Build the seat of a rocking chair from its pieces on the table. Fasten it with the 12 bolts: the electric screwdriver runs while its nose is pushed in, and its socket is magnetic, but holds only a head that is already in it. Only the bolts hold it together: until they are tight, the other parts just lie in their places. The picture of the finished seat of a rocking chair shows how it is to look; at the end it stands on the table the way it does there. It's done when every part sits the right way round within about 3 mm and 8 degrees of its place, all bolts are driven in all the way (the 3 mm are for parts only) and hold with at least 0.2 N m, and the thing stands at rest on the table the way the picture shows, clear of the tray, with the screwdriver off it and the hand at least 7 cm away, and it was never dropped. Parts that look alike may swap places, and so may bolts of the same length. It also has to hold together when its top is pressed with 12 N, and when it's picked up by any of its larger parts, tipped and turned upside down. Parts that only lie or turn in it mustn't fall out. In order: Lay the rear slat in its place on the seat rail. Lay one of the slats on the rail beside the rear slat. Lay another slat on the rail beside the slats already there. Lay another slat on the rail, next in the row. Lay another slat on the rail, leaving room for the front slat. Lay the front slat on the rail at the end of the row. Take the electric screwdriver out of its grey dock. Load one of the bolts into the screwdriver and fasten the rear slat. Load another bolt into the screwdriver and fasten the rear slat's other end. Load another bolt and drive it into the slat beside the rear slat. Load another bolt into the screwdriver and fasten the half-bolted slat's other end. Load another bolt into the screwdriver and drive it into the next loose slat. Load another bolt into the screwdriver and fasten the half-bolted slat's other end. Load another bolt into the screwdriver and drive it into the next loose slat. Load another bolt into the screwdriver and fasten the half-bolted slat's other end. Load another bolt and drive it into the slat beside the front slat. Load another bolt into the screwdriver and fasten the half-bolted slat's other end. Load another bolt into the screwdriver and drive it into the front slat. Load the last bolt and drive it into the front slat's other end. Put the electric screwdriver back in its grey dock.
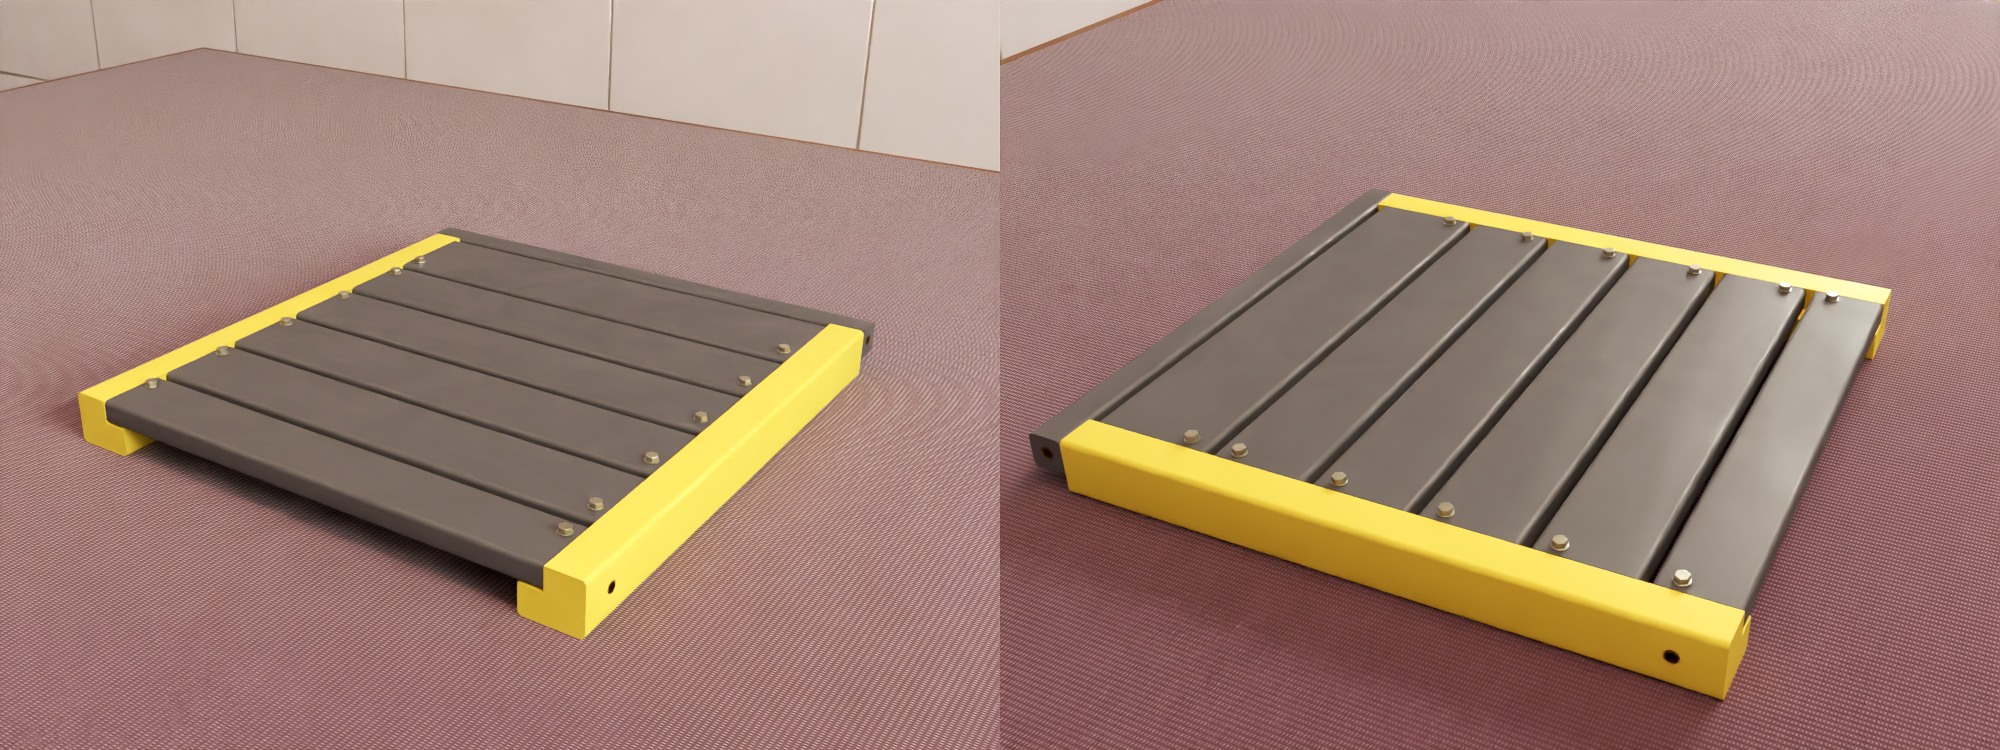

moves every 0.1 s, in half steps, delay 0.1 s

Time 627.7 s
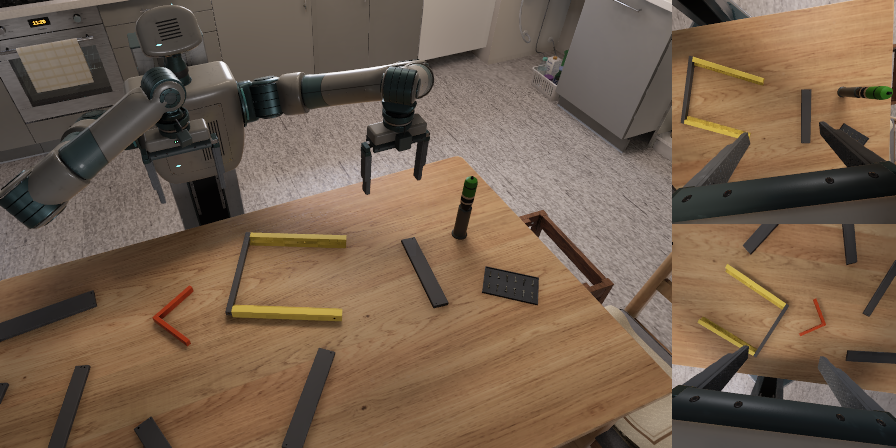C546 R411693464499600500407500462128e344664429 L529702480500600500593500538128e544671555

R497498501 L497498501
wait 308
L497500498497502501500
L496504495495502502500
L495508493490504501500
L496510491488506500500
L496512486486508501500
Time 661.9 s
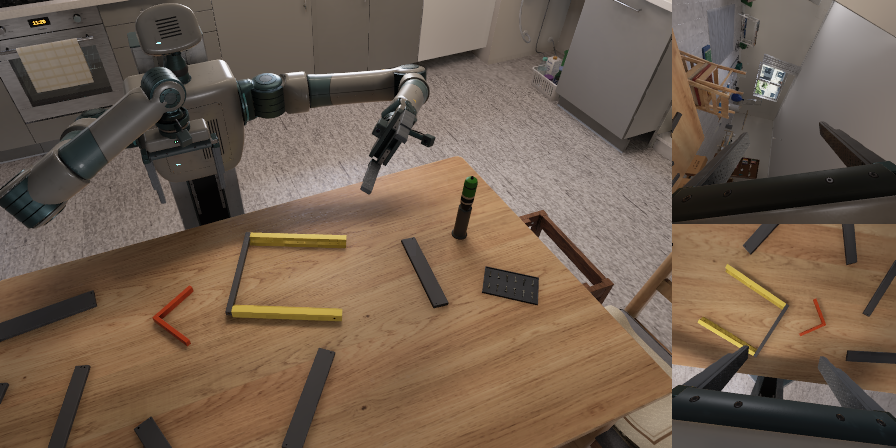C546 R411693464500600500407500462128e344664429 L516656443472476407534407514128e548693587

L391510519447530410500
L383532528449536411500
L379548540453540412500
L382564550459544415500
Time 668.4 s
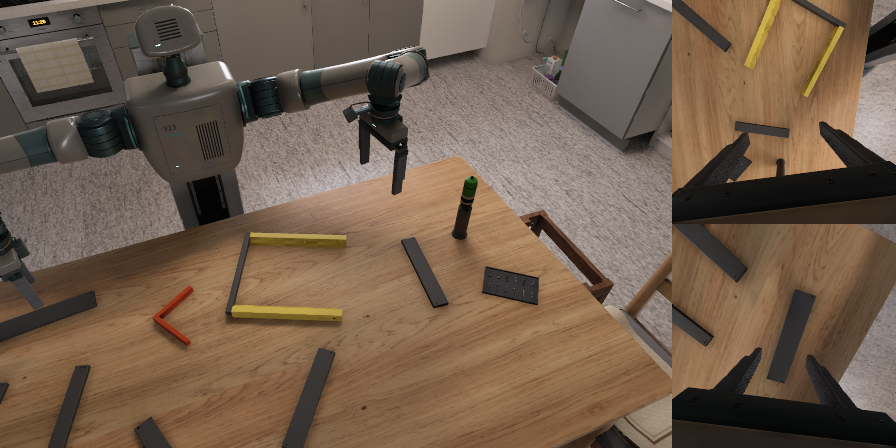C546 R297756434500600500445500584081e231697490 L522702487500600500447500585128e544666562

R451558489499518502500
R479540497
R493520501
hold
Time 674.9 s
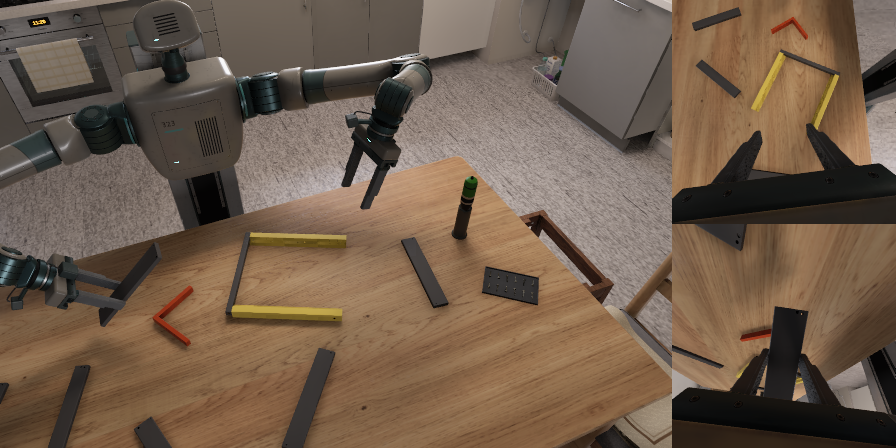C546 R365751433565571529458501591056e250699460 L501711473459589481451497587081e547676565

R640458501516502459500 L385524419462508575500
R640460503516502459500 L387522420460506574500
R642462504516504459500e571538439 L388520421460504574500
R638462507518504460500 L390522426461504572500e499598469
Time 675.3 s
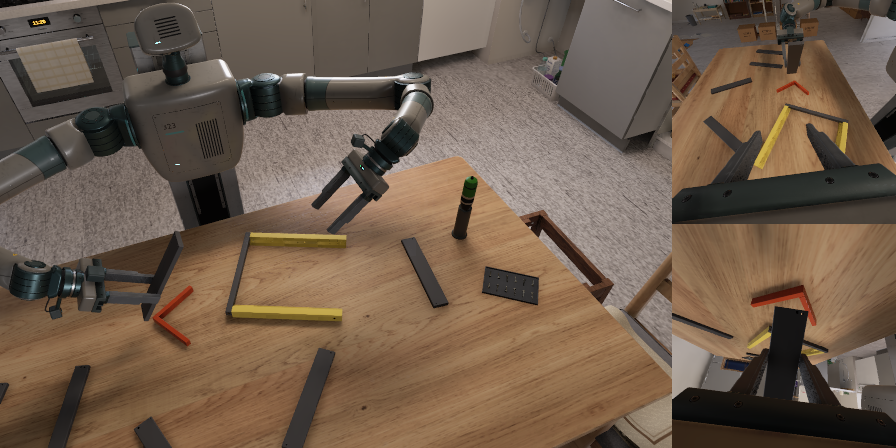C546 R389744434579550535459501591056e261703450 L481715459425558467457496590081e548691563

R631460507517504461500e573550447 L391524432464506572500
R626458505518504460500 L392520435464504567500
R625458502518504460500 L390518438468502560500
R629462499518504460500 L387516441475500548500
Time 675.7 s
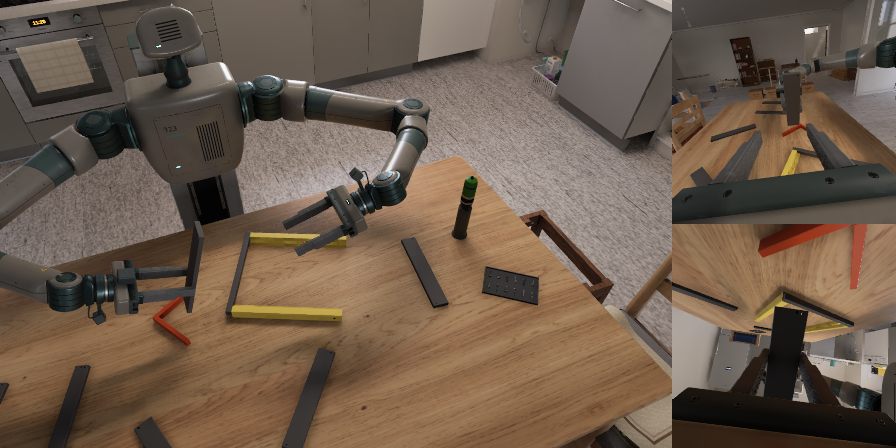C546 R412737434589527538461500592056e273712441 L462719447409517463462499592081e546709554

R633460497517504461500 L383512443483500534500
R617466497515504465500e598582473 L396504453491500520500
R592474499511504472500 L415500463
R557484500508502482500 L447496479
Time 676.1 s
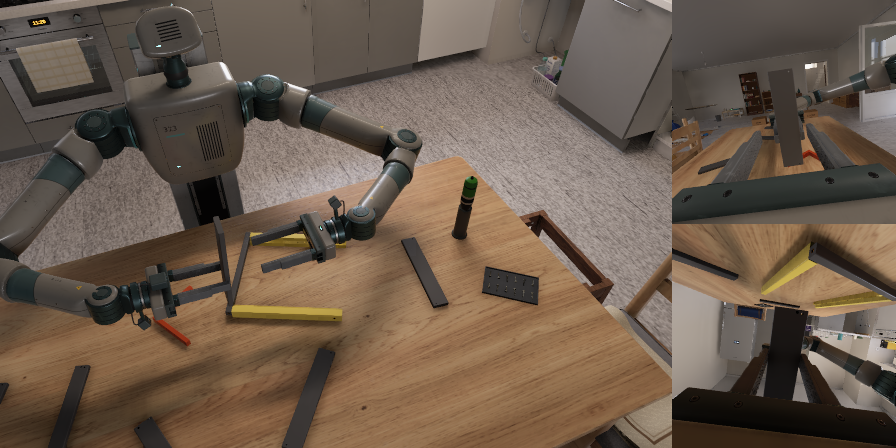C546 R432732434592505538462500592056e290726436 L444721438407500462462500593081e540722542

R527490501503502490500 L473498491
hold
hold
hold
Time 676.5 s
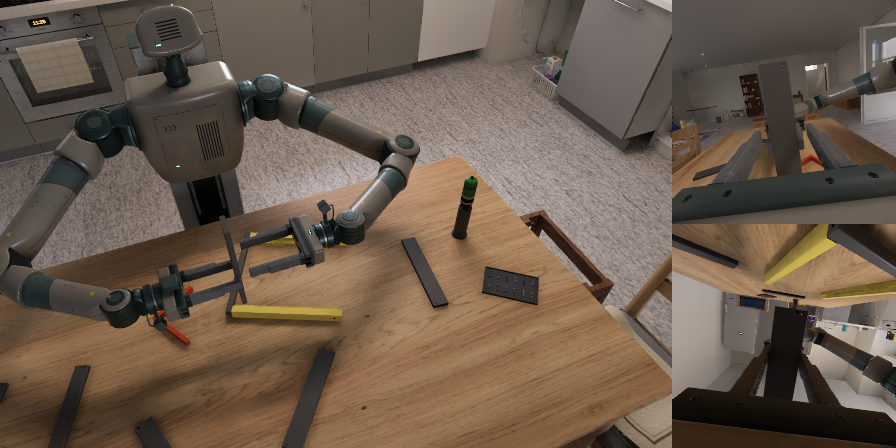C546 R436731434593500537463500593056e293729436 L441721436407500462462500593081e539723539

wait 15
L494498499
L483498493
L473500487498502499500
L469502485
